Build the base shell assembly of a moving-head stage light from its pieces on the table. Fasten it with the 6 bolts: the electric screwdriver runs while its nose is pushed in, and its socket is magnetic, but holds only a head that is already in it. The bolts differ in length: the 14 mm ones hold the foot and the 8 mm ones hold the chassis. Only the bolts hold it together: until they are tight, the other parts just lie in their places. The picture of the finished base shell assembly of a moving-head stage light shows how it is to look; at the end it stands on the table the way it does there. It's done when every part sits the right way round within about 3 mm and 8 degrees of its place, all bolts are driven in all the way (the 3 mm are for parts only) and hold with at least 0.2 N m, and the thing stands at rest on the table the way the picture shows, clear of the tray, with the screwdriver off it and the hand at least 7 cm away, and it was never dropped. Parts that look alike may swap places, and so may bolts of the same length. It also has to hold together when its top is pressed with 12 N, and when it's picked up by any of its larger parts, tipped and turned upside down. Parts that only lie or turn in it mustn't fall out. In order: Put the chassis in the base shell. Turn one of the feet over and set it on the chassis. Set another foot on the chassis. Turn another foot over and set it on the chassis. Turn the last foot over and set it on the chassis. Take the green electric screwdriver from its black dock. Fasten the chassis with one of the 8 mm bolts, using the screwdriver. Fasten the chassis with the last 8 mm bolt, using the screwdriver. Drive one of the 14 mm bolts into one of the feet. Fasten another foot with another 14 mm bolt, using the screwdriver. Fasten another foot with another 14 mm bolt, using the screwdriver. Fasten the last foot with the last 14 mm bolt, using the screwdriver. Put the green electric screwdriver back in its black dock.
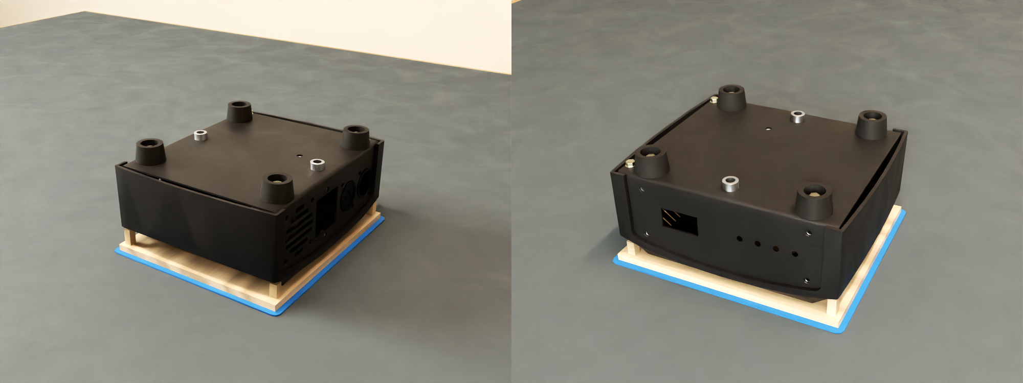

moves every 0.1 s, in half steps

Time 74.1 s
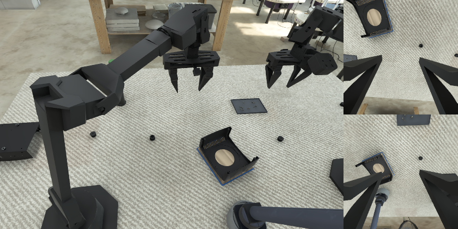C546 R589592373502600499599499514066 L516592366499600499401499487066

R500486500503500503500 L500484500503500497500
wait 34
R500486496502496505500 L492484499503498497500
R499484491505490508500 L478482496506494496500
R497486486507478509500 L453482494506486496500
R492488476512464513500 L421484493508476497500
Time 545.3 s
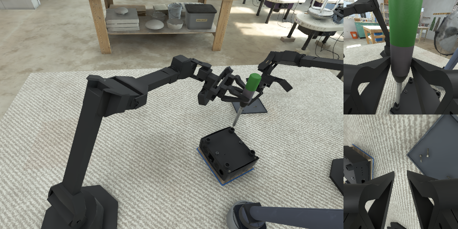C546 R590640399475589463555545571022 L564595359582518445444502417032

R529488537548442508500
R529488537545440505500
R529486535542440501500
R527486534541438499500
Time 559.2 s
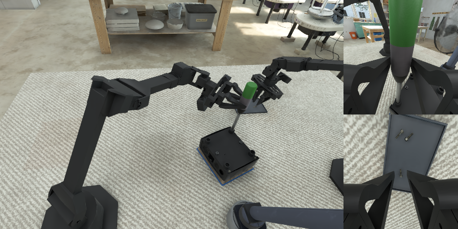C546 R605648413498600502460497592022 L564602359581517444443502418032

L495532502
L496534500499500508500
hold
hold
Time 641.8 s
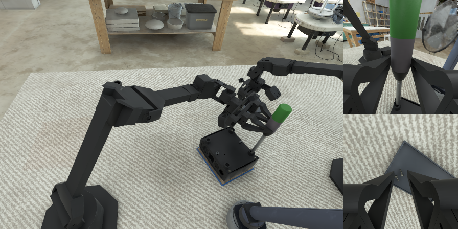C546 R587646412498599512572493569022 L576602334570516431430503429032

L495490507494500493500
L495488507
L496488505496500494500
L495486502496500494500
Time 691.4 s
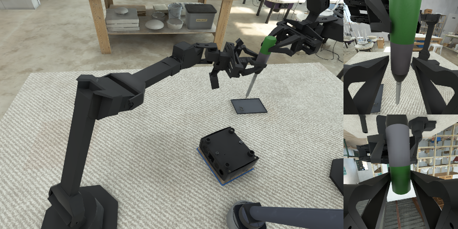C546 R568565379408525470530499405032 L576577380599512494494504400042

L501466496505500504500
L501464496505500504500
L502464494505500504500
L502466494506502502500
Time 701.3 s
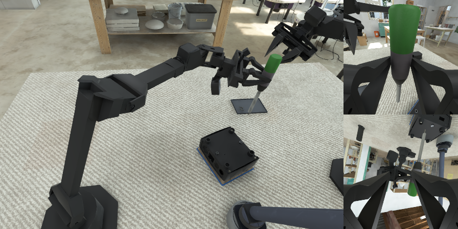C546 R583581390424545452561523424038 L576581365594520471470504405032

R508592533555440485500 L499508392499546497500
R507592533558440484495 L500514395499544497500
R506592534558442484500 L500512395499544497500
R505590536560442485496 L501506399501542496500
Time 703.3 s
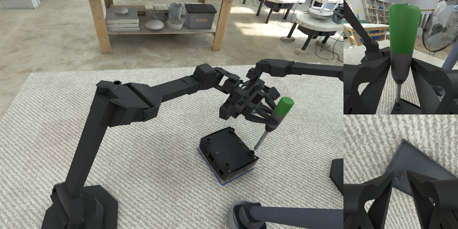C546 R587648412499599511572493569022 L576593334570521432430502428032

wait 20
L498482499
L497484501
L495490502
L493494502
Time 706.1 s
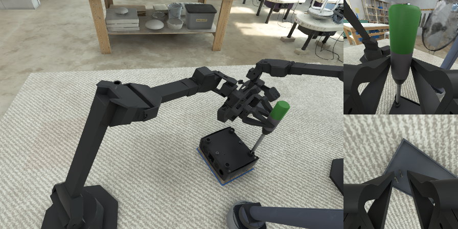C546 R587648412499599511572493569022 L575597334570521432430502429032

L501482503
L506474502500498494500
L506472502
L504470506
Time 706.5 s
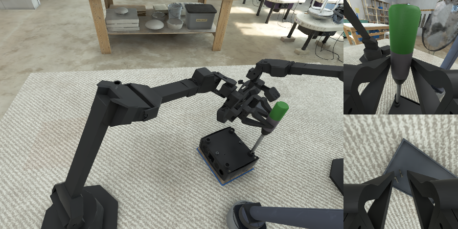C546 R587648412499599511572493569022 L575598334570520432430502429032

L499462502504500491500
L494452500504500489500
L493448495
L495450492
L498458493
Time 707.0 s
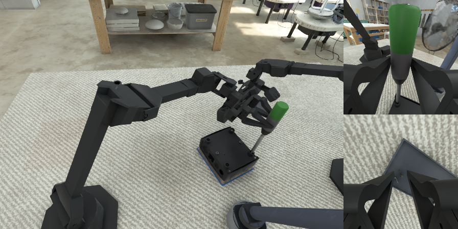C546 R587648412499599511572493569022 L575597334570520432430502429032

L505470498503498493500
L506474502
L504476506
L499472502
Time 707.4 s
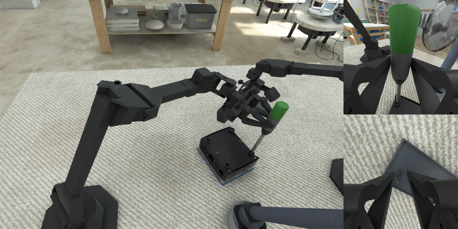C546 R587648412499599511572493569022 L575597335570520432430502428032

L496464499505500491500
L494462498
hold
hold
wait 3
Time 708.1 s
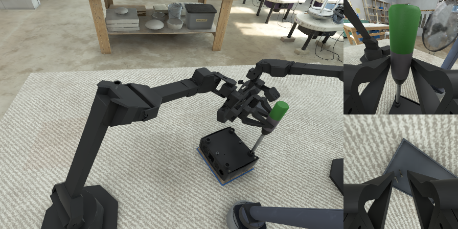C546 R587648412499599511572493569022 L575598335570520432430502428032

hold
L495454496
L495442496506500490500
L497444497
L501458498504502491500
L503470497503502493500
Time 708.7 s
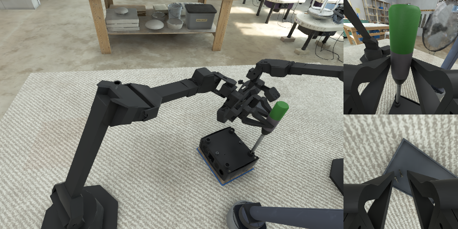C546 R587648412499599511572493569022 L575597335570520432430502428032

L503478497500502494500
L501478498500500494500
L496464499503500493500
L493454497504500491500
L491448495504500489500
L494452493
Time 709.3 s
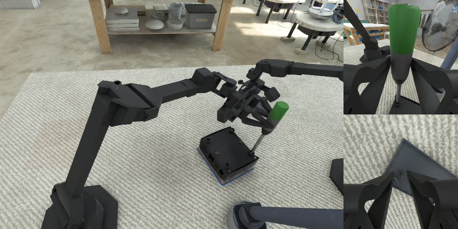C546 R587648412499599511572493569022 L575598335570520431430502429032

L498460495504500491500
L501468496503498493500
L504472500
L503474503502498494500
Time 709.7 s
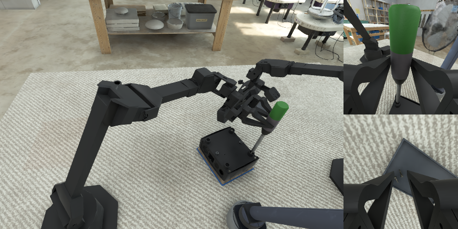C546 R587648412499599511572493569022 L575598335570520432430502429032

L500476504
L497470503
L494460498505500491500
L495464496505500493500
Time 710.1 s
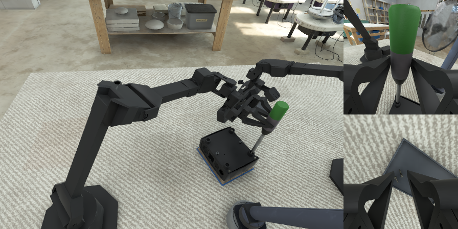C546 R587648412499599511572493569022 L575598335570520432430502428032

L500480496502500494500
L501488496501500496500
L501490496
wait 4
L501488496
L500468496505500493500
L497444492506502490500
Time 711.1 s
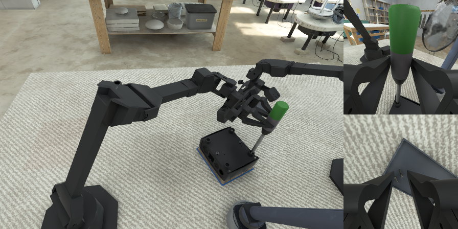C546 R587648412499599511572493569022 L575598335570520432430502428032

L494434493509502488500
L493434497
L494450500506500490500
L496474500502498494500
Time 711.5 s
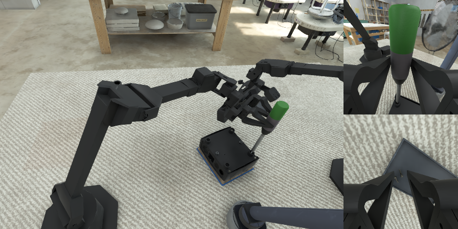C546 R587648412499599511572493569022 L575597335570520431430502429032

L494468498503498493500
L497454492504498491500
L500456494
L505468498503500493500
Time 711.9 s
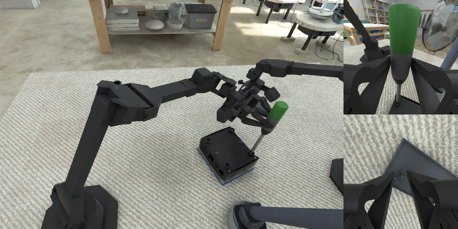C546 R587648412499599511572493569022 L575598335570520432430502429032

L504472500
L503472503
L498464499
L493454495505500491500
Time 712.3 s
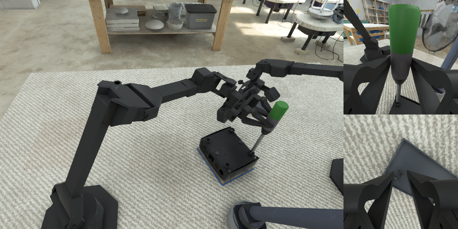C546 R587648412499599511572493569022 L575597335570520432430502429032

L493450491
L495450490
L500460494
L505472498503500493500
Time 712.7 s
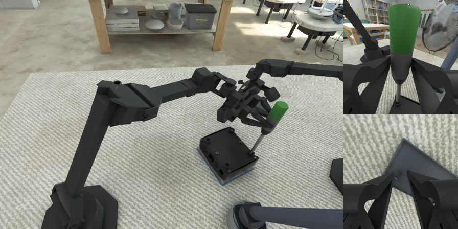C546 R587648412499599511572493569022 L575598335570520432430502429032

L504478500502500494500
L503484503
L501484503
hold
hold
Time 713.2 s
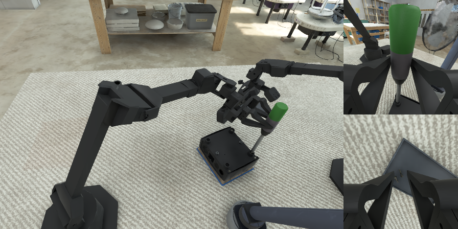C546 R587648412499599511572493569022 L575599335570520432430502429032

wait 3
L501476503
L504476500
L507476498
L508482497
L506488496500500496500
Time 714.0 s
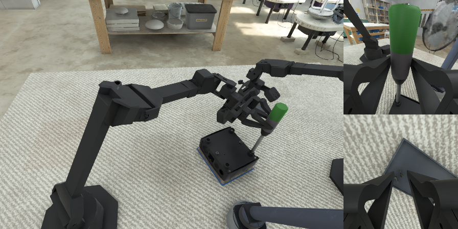C546 R587648412499599511572493569022 L575599335570521432430502429032

L504490495
L504492495
L504494495
hold
L502492494501500498500
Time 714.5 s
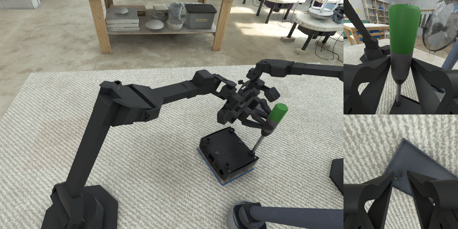C546 R587648412499599511572493569022 L576599335570520432430502428032

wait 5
L501476492504500495500
L501460487505500491500
L503466493
L502478501505500493500
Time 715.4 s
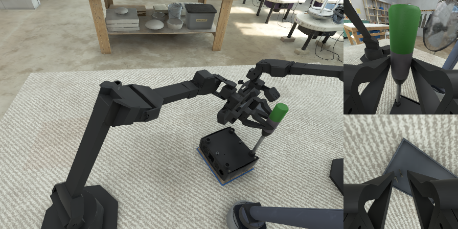C546 R587648412499599511572493569022 L576599335571520432430502428032

L499476504
L495470502504500495500
L492464499
L490460494504502495500
L491458490
L494458487
L502466490
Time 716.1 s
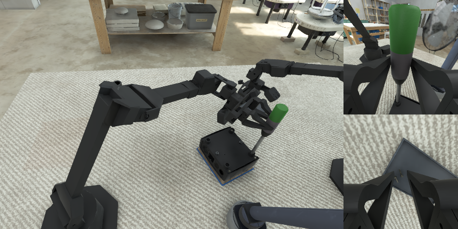C546 R587648412499599511572493569022 L576599334570520432430502429032

L507476494502500494500
L508480497
L508482501
L505482504
L502482507
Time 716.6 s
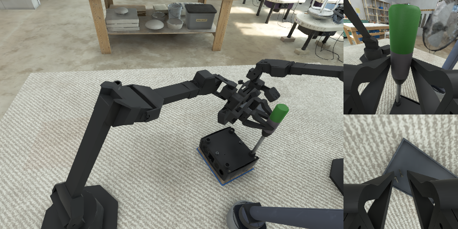C546 R587648412499599511572493569022 L576600334570520432430502429032

L495470502
L492460499505500493500
L491456495
L493456491
L495456492
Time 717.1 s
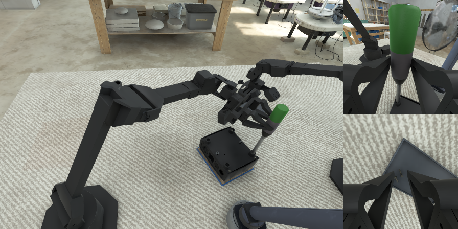C546 R587648412499599511572493569022 L576600334570520432430502429032

L498460493
L501468496
L504476501502500494500
L503480503501500496500
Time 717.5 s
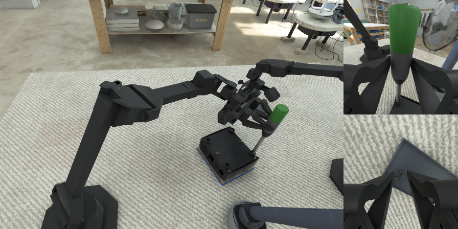C546 R587648412499599511572493569022 L576600334570520432430503429032

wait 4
L501480503
L501482503
L499490502501500496500
L499498502501500498500
L497508503500500500500
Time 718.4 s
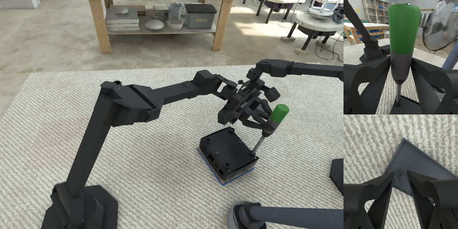C546 R587648412499599511572493569022 L576600334570520432430502429032

L497516503499500502500
L497524503500500504500
L495528502
L495530502500500506500
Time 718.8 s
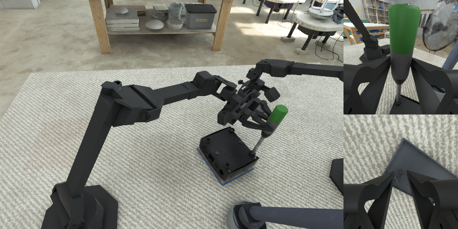C546 R587648412499599511572493569022 L576601335570520432430502429032

L495532502
L496532500
L496534500502502507500
hold
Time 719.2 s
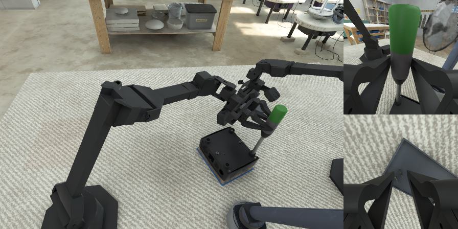C546 R587648412499599511572493569022 L576601335571519432430502428032

hold
hold
hold
hold
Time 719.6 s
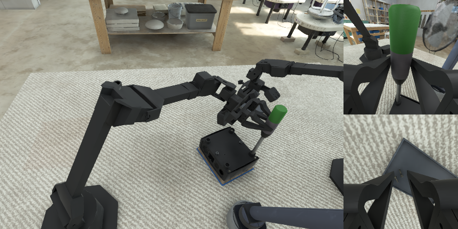C546 R587648412499599511572493569022 L576601335570519432430502428032

hold
hold
hold
hold
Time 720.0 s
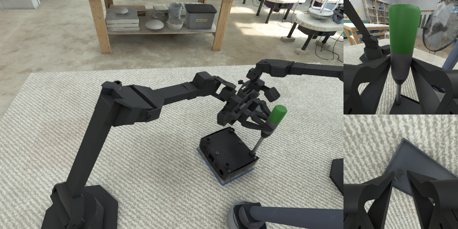C546 R587648412499599511572493569022 L576601335570519432430502428032

hold
hold
hold
hold
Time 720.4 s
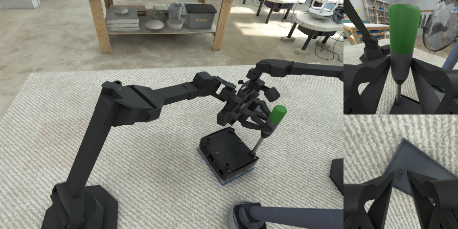C546 R587648412499599511572493569022 L576601335570519432430502428032

L496522499
L496508494507502505500
L495502492507502503500
L495504492
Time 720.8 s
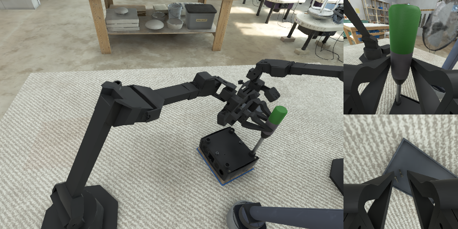C546 R587648412499599511572493569022 L576601334570520432430502429032

L495506496
L496510499502500505500
L496514499
L496518499
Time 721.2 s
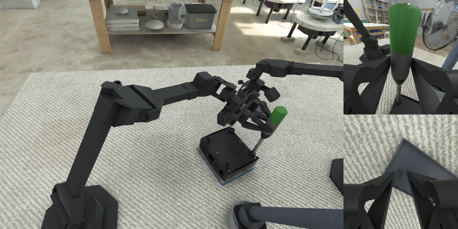C546 R587648412499599511572493569022 L576601334570520432430503429032

L496520499502500507500
L498522499
L498526499
L498530499499500508500
